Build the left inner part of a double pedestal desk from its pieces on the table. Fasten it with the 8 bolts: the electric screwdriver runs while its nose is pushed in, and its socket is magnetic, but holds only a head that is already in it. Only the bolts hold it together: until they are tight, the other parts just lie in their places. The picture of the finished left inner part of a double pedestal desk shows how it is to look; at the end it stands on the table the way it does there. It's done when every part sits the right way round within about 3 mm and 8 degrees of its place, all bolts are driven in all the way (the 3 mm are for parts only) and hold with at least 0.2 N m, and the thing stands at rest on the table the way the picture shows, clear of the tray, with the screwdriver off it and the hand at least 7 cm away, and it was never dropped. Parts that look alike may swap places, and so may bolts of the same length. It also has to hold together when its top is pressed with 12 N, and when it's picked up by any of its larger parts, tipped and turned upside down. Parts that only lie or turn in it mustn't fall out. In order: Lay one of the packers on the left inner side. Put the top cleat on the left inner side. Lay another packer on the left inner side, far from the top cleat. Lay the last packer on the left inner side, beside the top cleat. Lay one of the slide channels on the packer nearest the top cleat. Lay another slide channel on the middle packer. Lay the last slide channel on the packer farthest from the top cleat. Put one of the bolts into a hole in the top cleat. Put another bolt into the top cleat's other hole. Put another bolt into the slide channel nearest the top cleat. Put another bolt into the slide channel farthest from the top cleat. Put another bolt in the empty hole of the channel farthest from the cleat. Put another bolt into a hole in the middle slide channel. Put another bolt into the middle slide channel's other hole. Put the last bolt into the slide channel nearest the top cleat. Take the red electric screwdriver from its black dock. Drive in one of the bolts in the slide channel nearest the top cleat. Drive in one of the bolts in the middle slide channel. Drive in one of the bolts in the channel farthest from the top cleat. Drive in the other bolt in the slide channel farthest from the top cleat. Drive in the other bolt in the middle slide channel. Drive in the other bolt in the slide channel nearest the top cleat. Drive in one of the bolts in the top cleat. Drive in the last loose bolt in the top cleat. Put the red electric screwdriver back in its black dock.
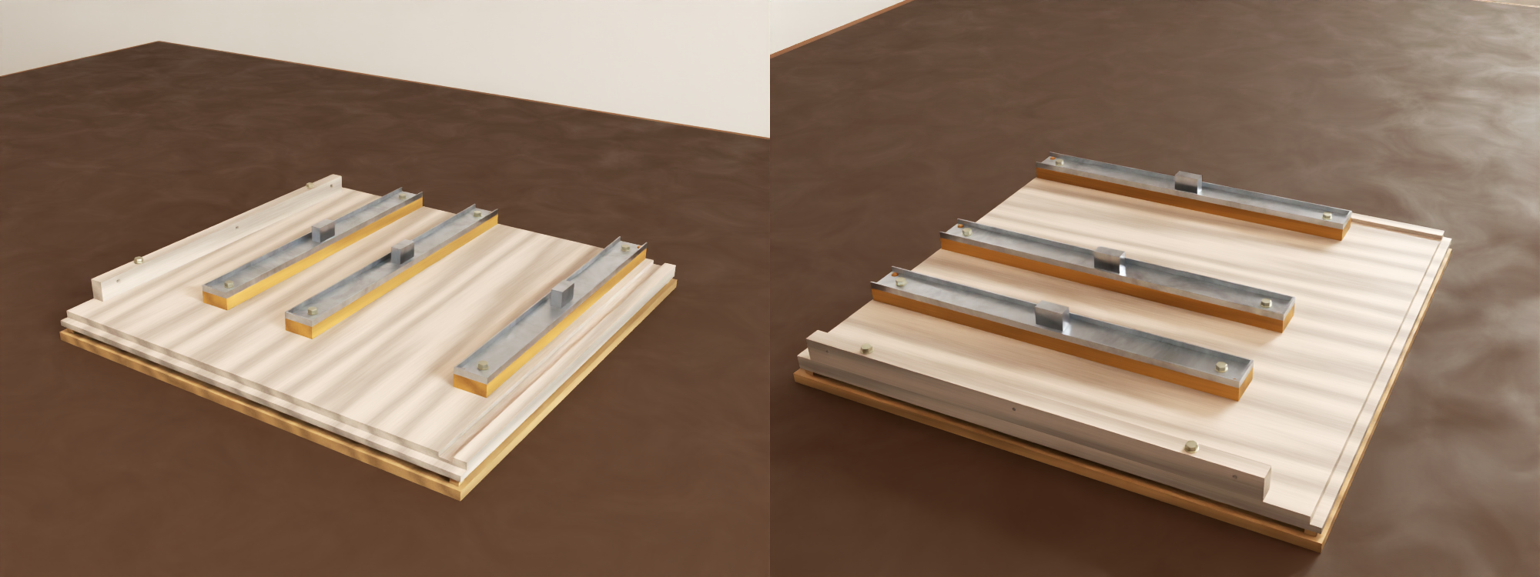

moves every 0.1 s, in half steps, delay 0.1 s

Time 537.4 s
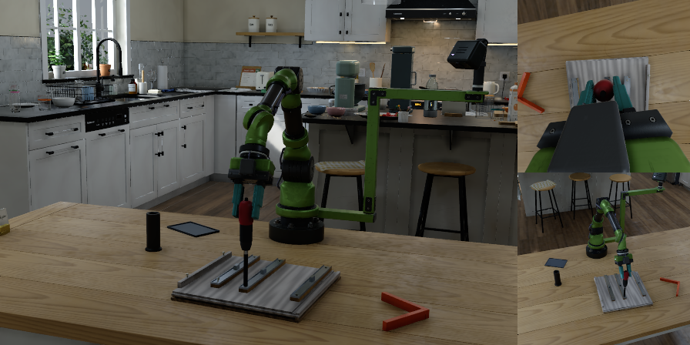C511 R491595623488590458404500527034e518522719

hold
hold
R500514500
hold
hold
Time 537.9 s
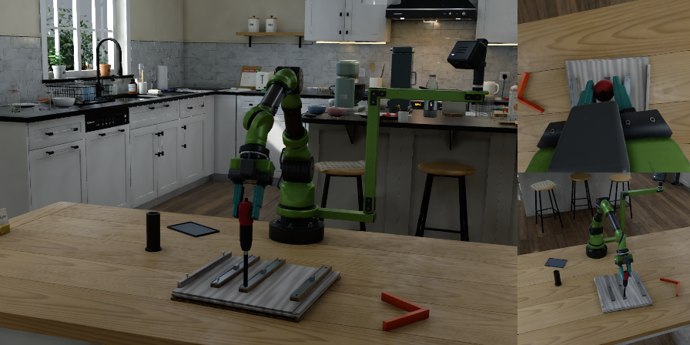C511 R491595623488590458404500527034e518522719

hold
hold
hold
hold
hold
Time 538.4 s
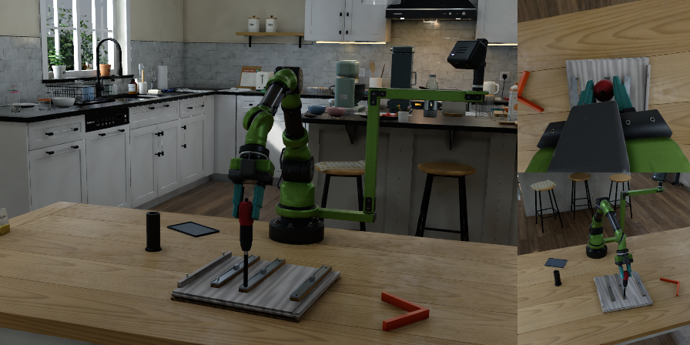C511 R491595623489590458403500526034e518522719

hold
hold
R500514500
hold
hold
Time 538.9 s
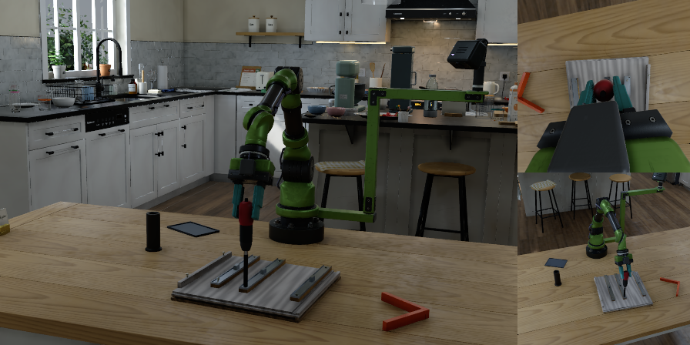C511 R491595623489590458404500527034e518522719

hold
hold
hold
hold
hold
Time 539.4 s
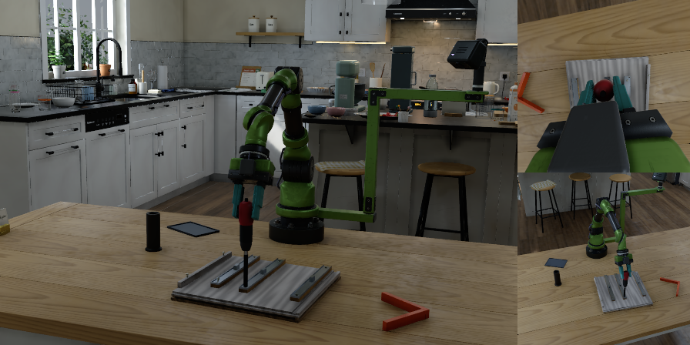C511 R491595623489590458404500527034e518522719

R500510500
R500502500
R500494500
R500488500
R500486500
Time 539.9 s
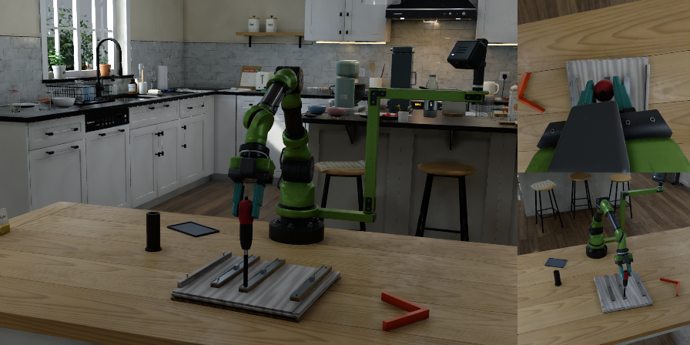C511 R491594623488590458404500527034e518522719

R500484500
hold
hold
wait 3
R500496500
R498490501
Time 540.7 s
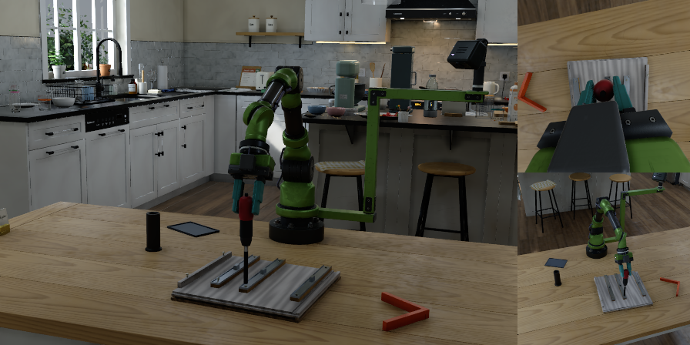C511 R491593623489590459404500527034e518522719

R495482503500502500500
R487476506
R479472512500506500500
R466470518500508500500
R456474520498510501500
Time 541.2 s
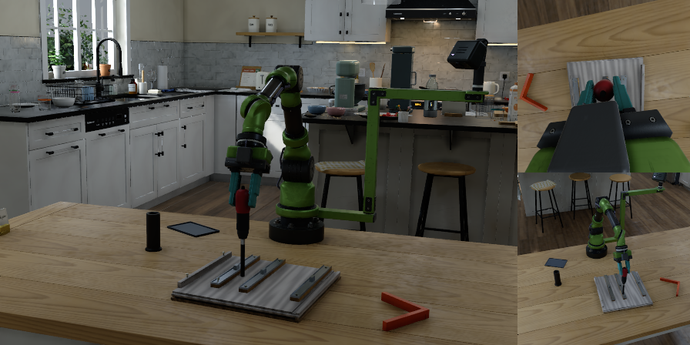C511 R489588624488590459405501530034e518521721

R447484523498512501500
R450492521500510500500
R460496519500508500500
R472498511500506500500
R486500504500504500500
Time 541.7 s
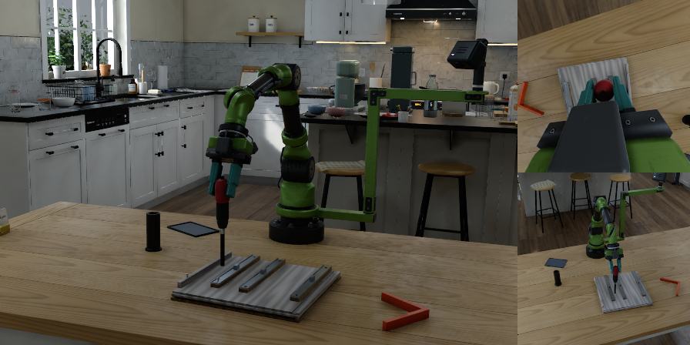C511 R476584630484590460408501539034e516520724

R495500503
R498500501
hold
hold
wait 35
R500504500
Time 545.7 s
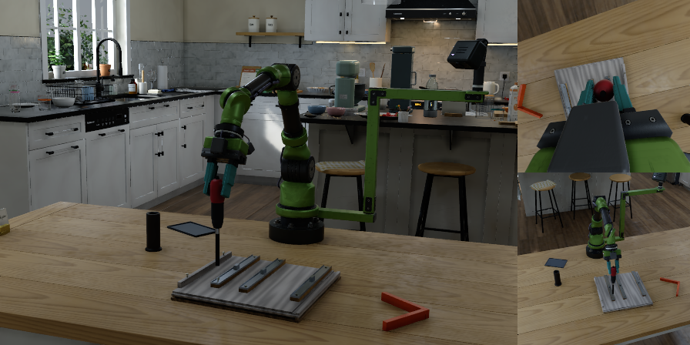C511 R474584630483590460408501540034e516520723

R503516501
R503526501
R503528501
R502522499
R502516499
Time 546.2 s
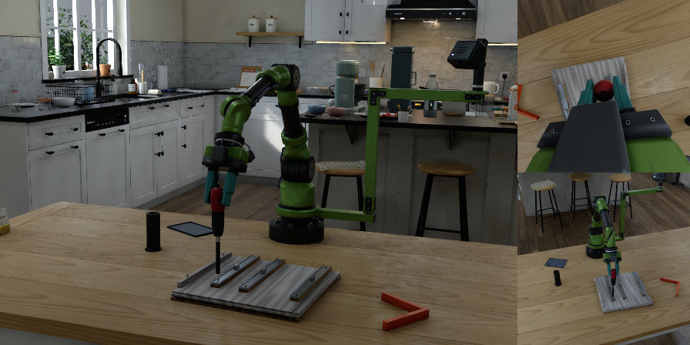C511 R475591630483590460408500540034e515521723

R500510500
R500506500
R501506502
R501504502
R501504502
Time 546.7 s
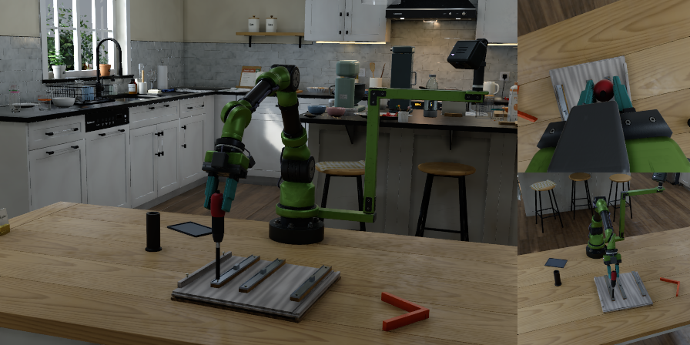C511 R475593630483590460408500540034e515521722

hold
hold
R502506499
R502508499
hold
R501508502
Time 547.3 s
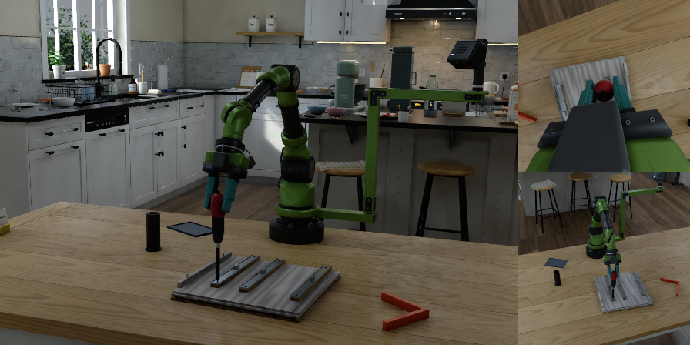C511 R475593630482590460408500540034e515521722

hold
R500508500
hold
hold
hold
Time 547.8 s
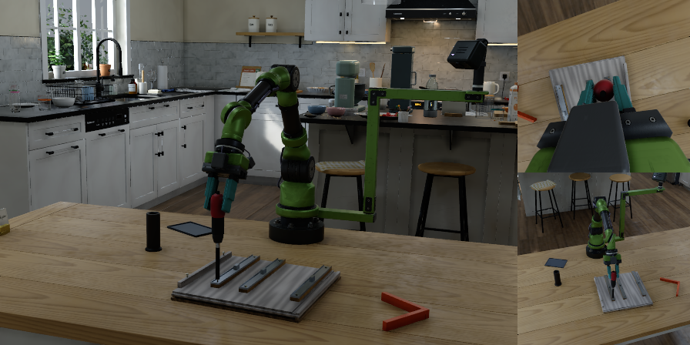C511 R475593630483590460408500540034e515521722

hold
hold
hold
hold
hold
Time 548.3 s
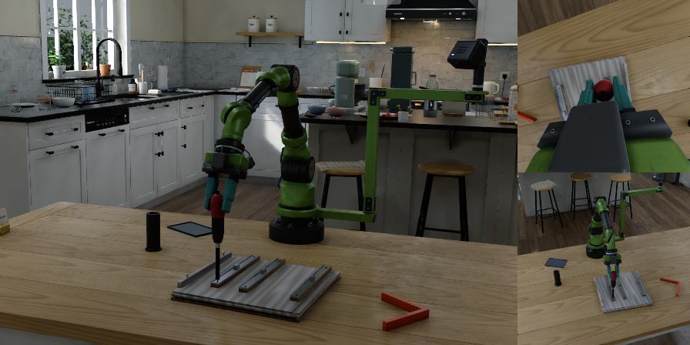C511 R475593630483590460408500540034e515521722

R501510502
R500510500
hold
R500510500
hold
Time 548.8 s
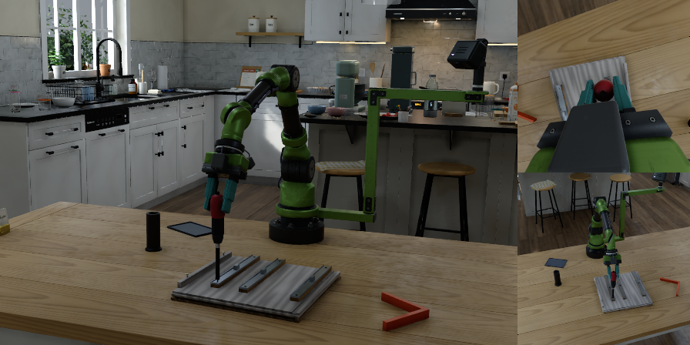C511 R475593630483590460408500540034e515521722

hold
hold
R500510500
hold
hold
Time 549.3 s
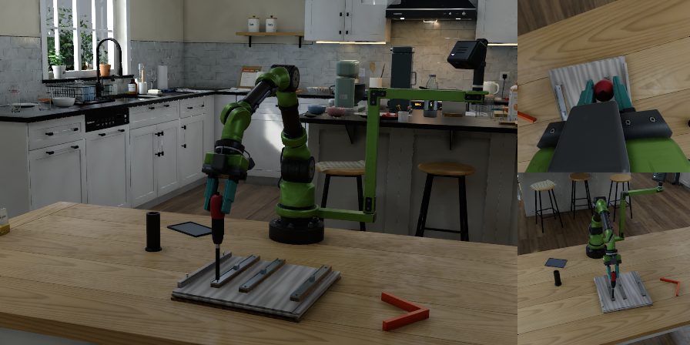C511 R475594630483590460408500540034e515521722

R500508500
hold
hold
hold
hold
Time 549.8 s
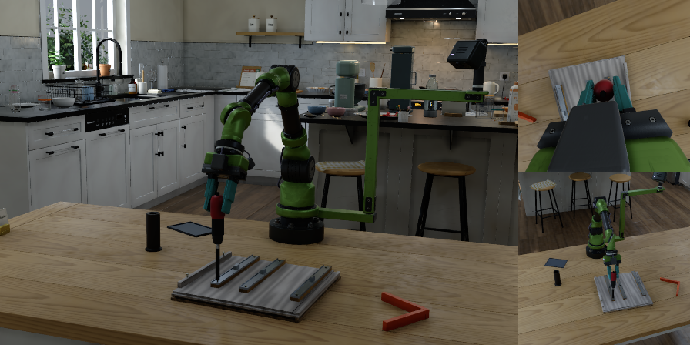C511 R475594630483590460408500540034e515521722

hold
hold
R500508500
hold
hold
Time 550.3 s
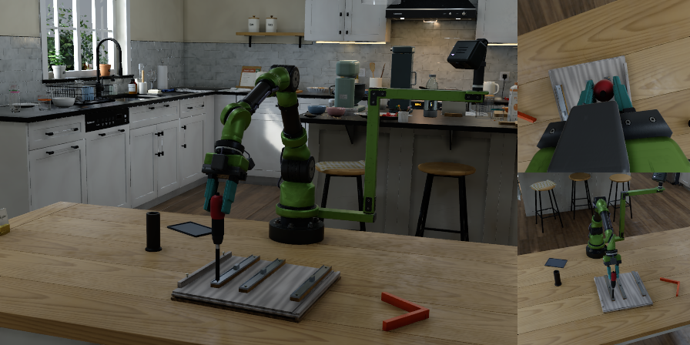C511 R475594630483590460408500540034e515521722

R500510500
hold
R500510500
R500510500
R500512500
